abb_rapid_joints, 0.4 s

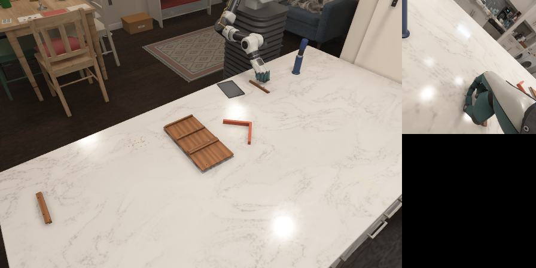R joints 13 42 91 40 -59 3, 518 -472 -2, 5 0 -100, 100 -3 5, 0, tips 18 39 106, 20 52 108, 7 44 67, -10 41 60, -22 40 54. Torso joints 276. Base. Camera 1413 -1541 832, -60 43 -67, 59 81 -1
MoveAbsJ [13.4,41.8,90.9,39.9,-58.9,2.9], vmax, fine, tool0;
g_MoveTo 0.0;
Set_thumb [17.9,39.3,105.8];
Set_index [19.6,52.2,107.7];
Set_middle [6.7,44.2,67.3];
Set_ring [-10.0,41.3,59.7];
Set_little [-21.8,40.4,54.3];
Set_torso [276.1];
Set_base [0.0,0.0,0.0];

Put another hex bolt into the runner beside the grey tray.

MoveAbsJ [18.4,39.6,90.5,32.3,-65.3,0.0], vmax, fine, tool0;
g_MoveTo 0.3;
Set_thumb [17.4,39.8,105.7];
Set_index [19.8,51.1,107.3];
Set_middle [6.7,43.6,69.8];
Set_ring [-10.0,41.3,62.2];
Set_little [-20.8,39.9,55.8];
Set_base [0.0,-0.1,0.0];
